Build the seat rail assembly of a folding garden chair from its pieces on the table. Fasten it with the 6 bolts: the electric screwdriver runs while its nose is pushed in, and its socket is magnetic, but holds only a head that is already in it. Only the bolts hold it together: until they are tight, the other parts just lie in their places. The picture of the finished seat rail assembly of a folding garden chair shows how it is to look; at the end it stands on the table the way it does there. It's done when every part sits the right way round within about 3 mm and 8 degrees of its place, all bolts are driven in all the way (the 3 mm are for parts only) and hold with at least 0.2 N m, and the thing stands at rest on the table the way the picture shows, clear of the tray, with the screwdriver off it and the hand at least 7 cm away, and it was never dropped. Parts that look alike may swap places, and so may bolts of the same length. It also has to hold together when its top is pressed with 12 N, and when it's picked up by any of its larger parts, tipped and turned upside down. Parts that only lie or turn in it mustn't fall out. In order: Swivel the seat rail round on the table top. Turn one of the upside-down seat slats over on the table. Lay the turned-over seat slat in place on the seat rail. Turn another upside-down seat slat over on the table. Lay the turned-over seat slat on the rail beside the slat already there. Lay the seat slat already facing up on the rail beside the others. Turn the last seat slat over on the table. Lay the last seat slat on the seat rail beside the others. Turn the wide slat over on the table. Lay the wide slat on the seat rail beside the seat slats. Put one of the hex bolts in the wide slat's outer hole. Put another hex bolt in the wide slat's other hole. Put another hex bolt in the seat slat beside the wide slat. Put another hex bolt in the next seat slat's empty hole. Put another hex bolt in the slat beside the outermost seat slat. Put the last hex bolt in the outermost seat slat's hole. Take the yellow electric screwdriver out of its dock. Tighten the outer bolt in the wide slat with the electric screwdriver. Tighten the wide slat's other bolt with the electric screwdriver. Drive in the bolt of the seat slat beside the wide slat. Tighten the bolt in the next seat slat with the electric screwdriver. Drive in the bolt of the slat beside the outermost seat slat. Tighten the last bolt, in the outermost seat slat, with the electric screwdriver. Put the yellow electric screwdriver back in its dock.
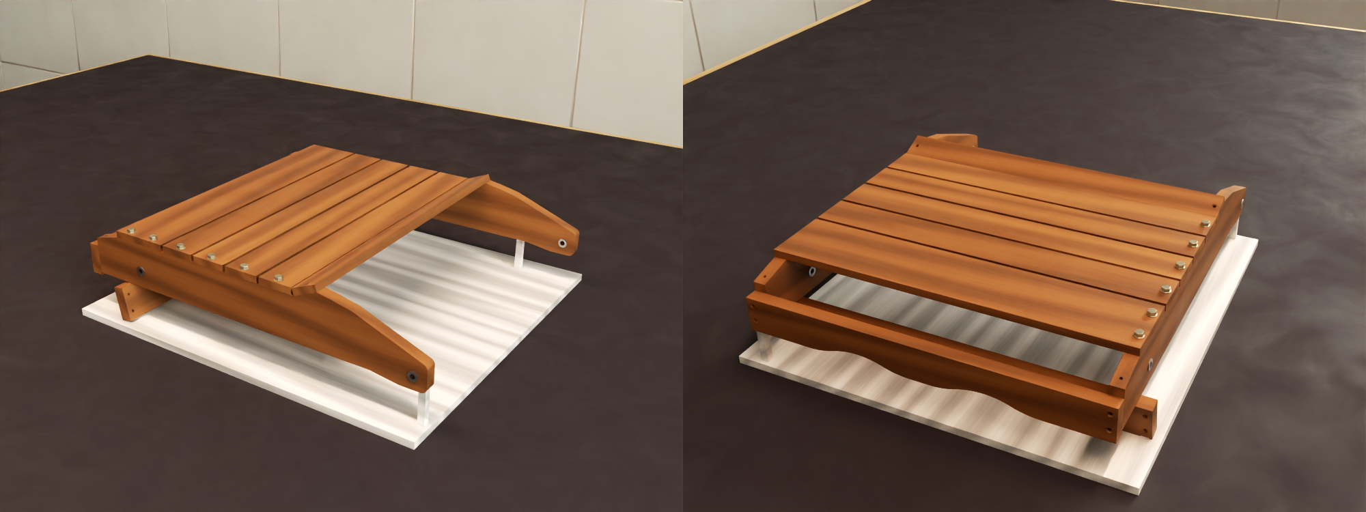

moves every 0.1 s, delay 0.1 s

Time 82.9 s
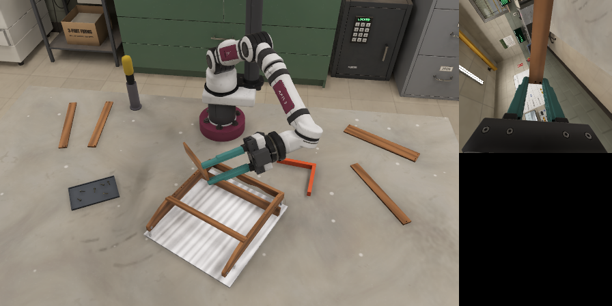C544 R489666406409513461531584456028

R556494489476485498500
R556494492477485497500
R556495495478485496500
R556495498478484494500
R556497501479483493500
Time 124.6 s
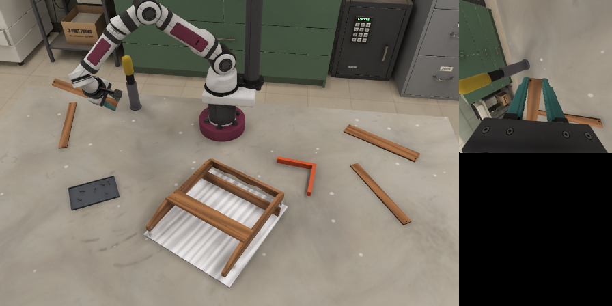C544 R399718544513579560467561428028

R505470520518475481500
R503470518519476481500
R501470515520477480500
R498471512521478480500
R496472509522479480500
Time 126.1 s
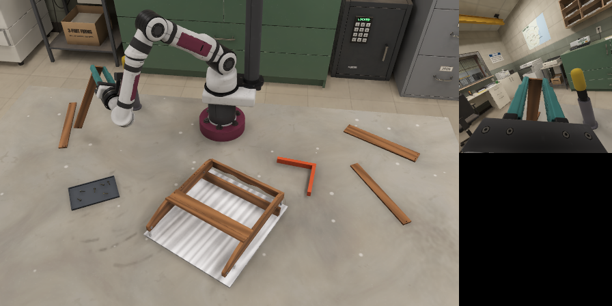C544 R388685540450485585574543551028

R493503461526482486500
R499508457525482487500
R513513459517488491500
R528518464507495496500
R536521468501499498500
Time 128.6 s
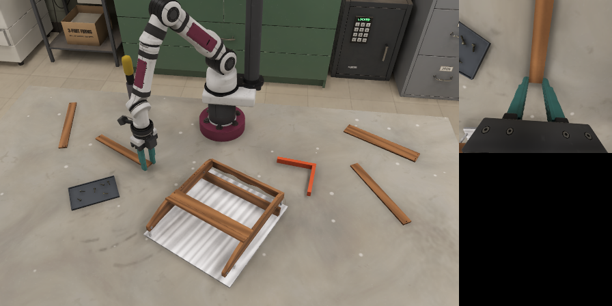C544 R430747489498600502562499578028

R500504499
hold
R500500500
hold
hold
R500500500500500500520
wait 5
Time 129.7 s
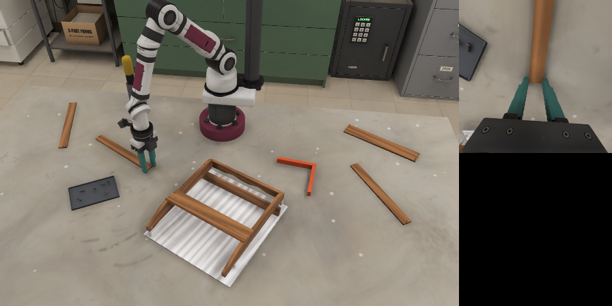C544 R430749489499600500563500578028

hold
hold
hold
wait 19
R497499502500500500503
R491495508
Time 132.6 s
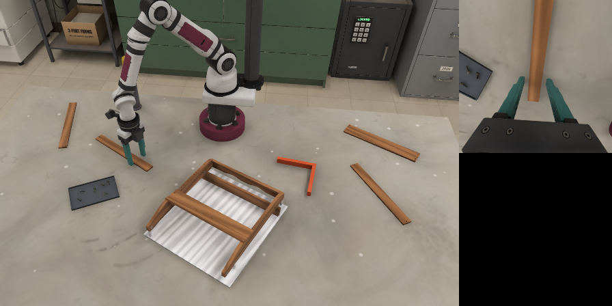C544 R416747500500600500563500578046

R460500532
R464501529
R472500523
R481500516
R491500508
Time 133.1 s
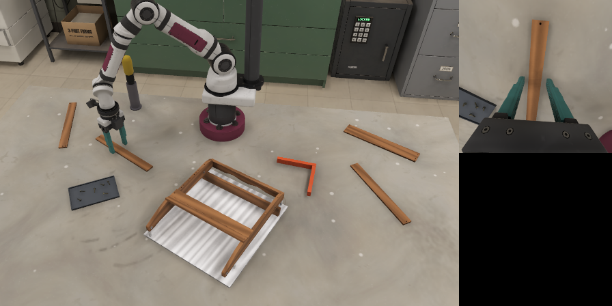C544 R399747514501600500563500578046

R497500502
hold
hold
hold
hold
hold
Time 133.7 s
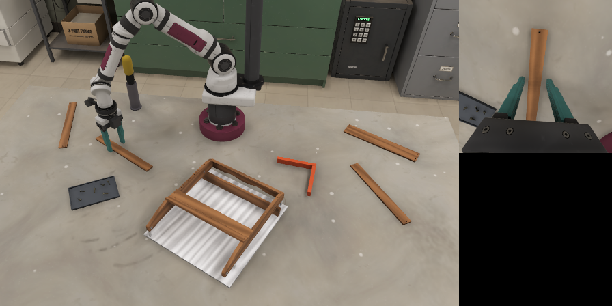C544 R397748515500600501563500578046

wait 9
R500502500
R499503499
R499504499
R500504500
R500503500
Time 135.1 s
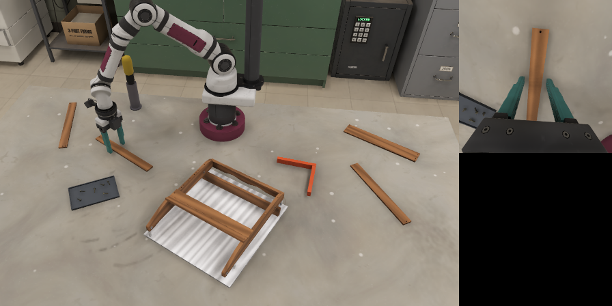C544 R397749515500600501563500578046

R500502500
R500502500
R500503500
R500503500
R500500500
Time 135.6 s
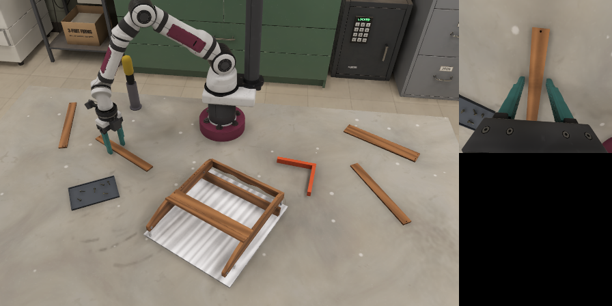C544 R397750515500600501563500578046

hold
hold
hold
hold
hold
R500500500500500500460
R500500500500500500460
R500500500500500500460
R500500500500500500471
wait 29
R500498500
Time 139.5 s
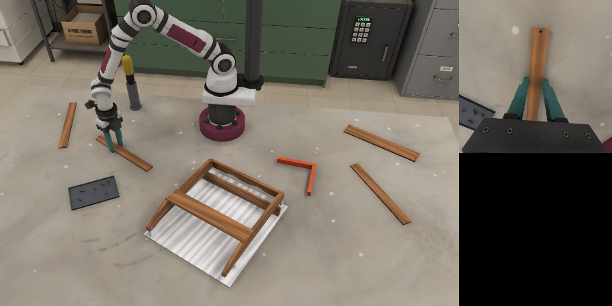C544 R397750515500600501563500578028

R500487499
R502475497
R507467486500500501500
R514466475
R521469466500499501500
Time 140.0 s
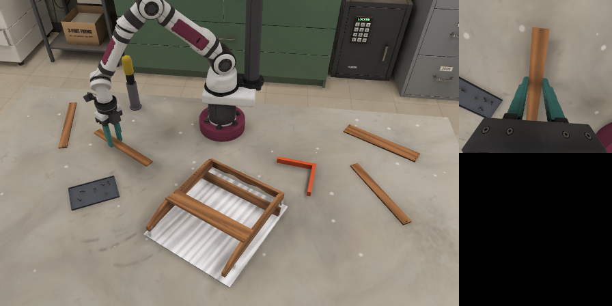C544 R399739511498600501563501578028

R526473462500499502500
R530475462499499502500
R533476464499499501500
R536477466498499501500
R539479467498499501500
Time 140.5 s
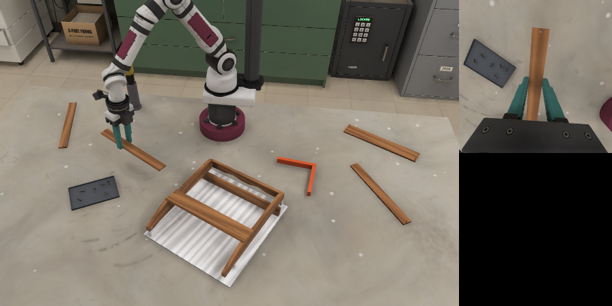C544 R414725492493600501562504579028

R540481466498498501500
R541484465498498501500
R542488464497499501500
R541491463496499501500
R541495461496499501500
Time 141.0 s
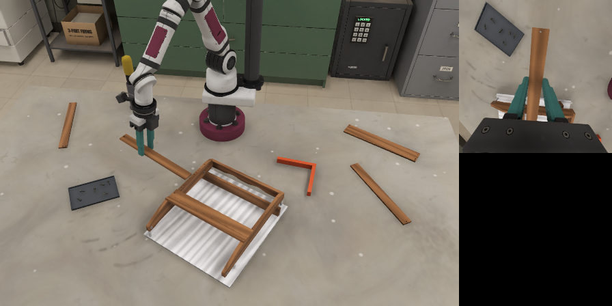C544 R436716474489599497560509580028

R541499460496499501500
R541503460495499500500
R541505461495498500500
R542507463495498499500
R544508465495499499500
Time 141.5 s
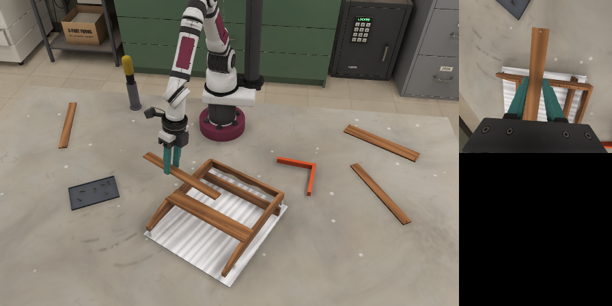C544 R458716454486599491557516580028

R546508468495499499500
R546509471495498498500
R537513479496498498500
R526517486497499498500
R514520494
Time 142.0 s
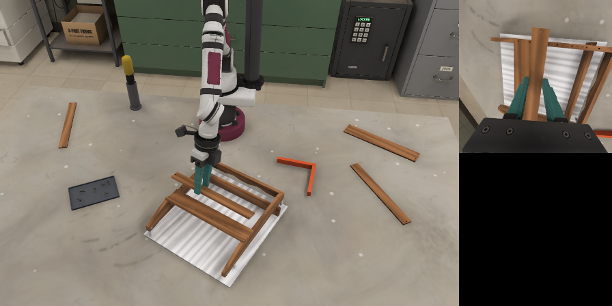C544 R479722441487598484556521580028

R505520498
R501513500
R500505500
hold
hold
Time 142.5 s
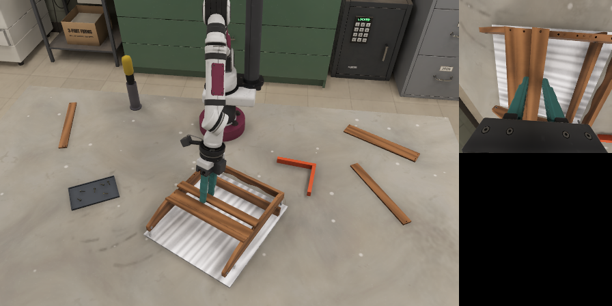C544 R482728440488598483556521580028

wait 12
R500502500
R500503500
R500503500
R500502500
R500502500
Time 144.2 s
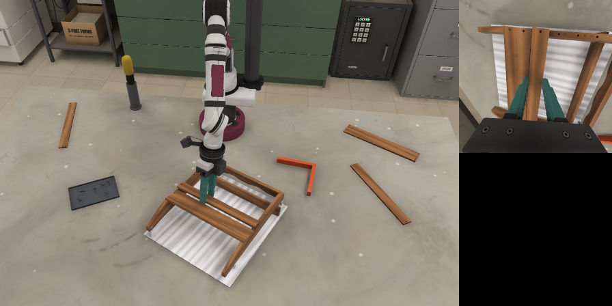C544 R482730440488598483556521580028

R500502500
R500502500
R500502500
R500502500
R500500500
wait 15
R500500500500500500514
R500500500500500500508
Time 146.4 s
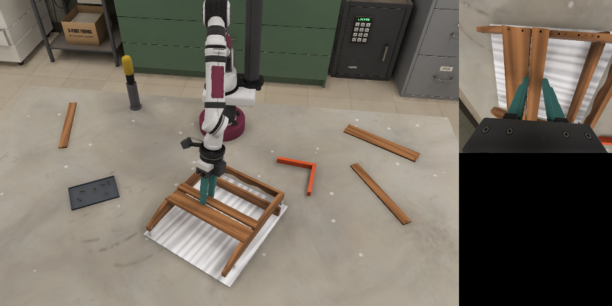C544 R482730440488598483556521580028

hold
hold
hold
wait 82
R500498500
R500487500
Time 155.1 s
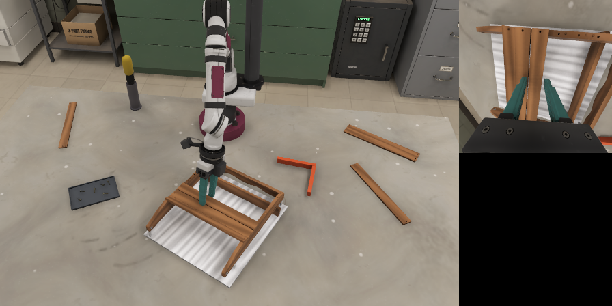C544 R482730440488598483556521580036

R503477500500498500510
R517475500501489501500
R533480500502479503500
R545491501502472504500
R550500502502468504500
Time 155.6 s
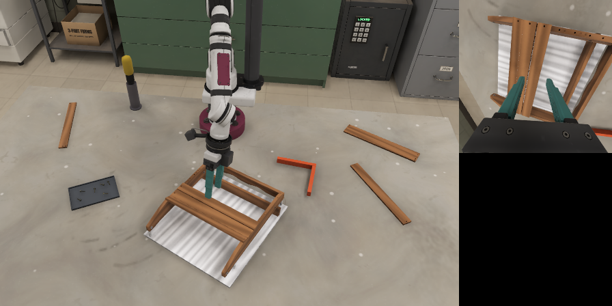C544 R489721440489598482543521588046

R552504501502467503500
R553503499502467503500
R554502498502466503500
R555502498502466503500
R555502498501468503500
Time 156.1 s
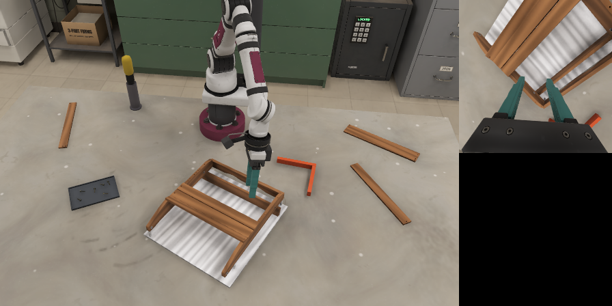C544 R517721440492598480484519597046

R555502499501469503500
R554502501501469503500
R554501503501469503500
R555501505500470502500
R555502507500471502500
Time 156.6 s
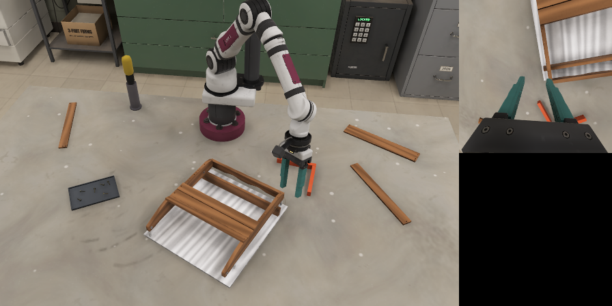C544 R546722440496598479433513573046

R554503508500472502500
R554505509500473502500
R554507509500474502500
R554508510500475502500
R553510511500476502500
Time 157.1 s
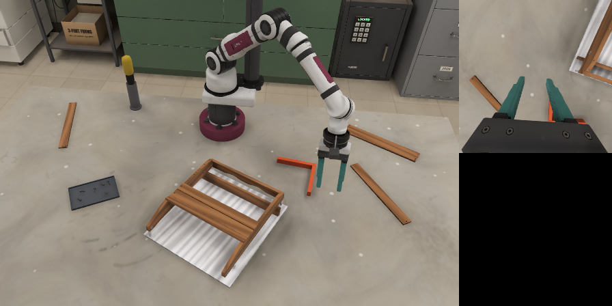C544 R575723446501598478406508532046

R553512512500477502500
R551515513500478501500
R550517514499478501500
R549519516499478501500
R546521518499479501500
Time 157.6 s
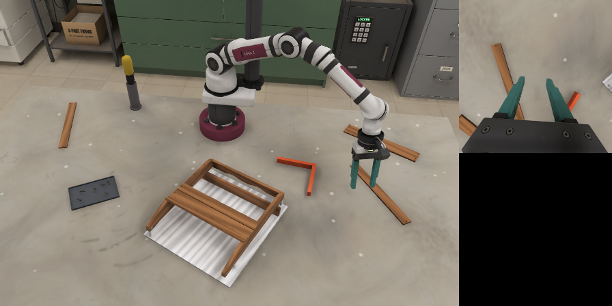C544 R602730453504598479400503491046

R539524519500482500500
R531527517500485500500
R519527511499491500500
R508524504
R503514500500499499500
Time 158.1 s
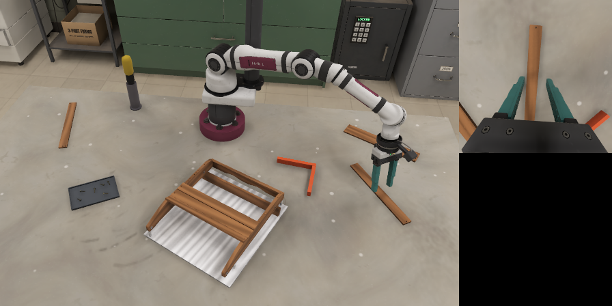C544 R619742462507598480407499463046

R501505499
hold
hold
hold
hold
hold
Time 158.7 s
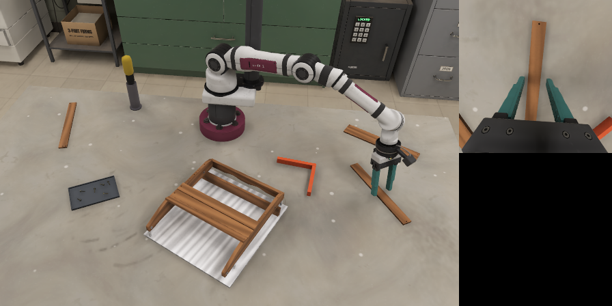C544 R620746462508598480407500463046

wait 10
R501501501
R502503502
R502504501
R501504500
R500504500
R500504501
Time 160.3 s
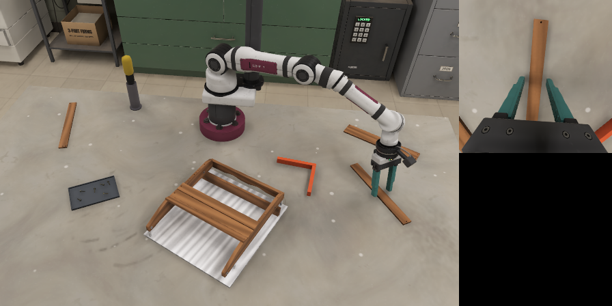C544 R620748463508598480407500463046

R500504501
R500503500
R500503500
R500502500
R500502500
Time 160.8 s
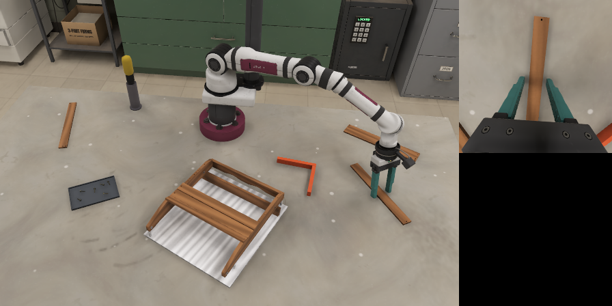C544 R620749463508598480407500463046

R500503500
R500500500
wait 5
R500500500500500500460
R500500500500500500460
R500500500500500500460
R500500500500500500464
hold
hold
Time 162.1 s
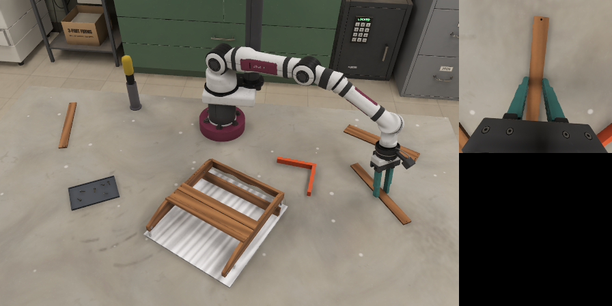C544 R620749463508598480407500463028

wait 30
R499493499
R499481499500501500500
R491471496500505500500
R479466490500511500500
R466468485500517500500
R456473484500522500500
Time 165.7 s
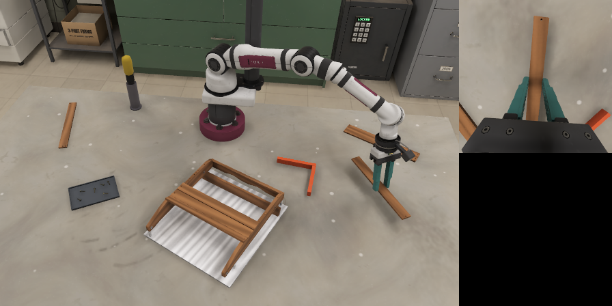C544 R616739461508598479405501470028

R450478486501524500500
R447481489501524500500
R445483491500525501500
R445486491500526501500
R445489491500528500500
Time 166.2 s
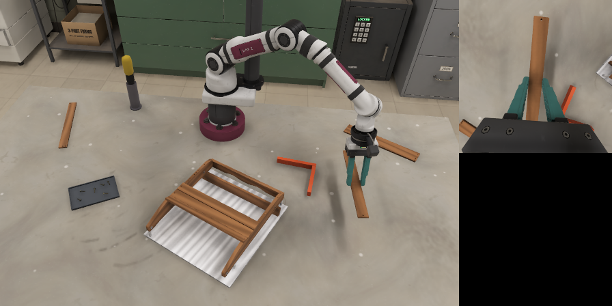C544 R591727453501598478401504511028

R444492492499529500500
R443494492499530500500
R442496493499532500500
R442498494499533500500
R442499495498534501500
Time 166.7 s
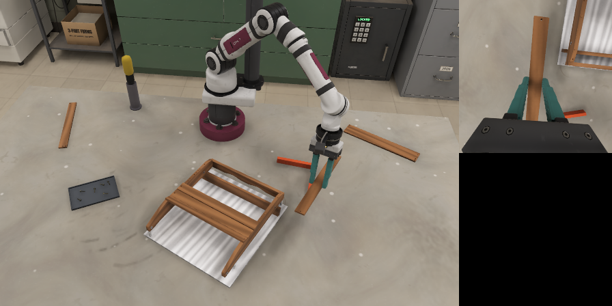C544 R561723447492597479420507560028

R442500496498535501500
R443500498497535500500
R443500500497535500500
R444499501497535500500
R446498500496535501500
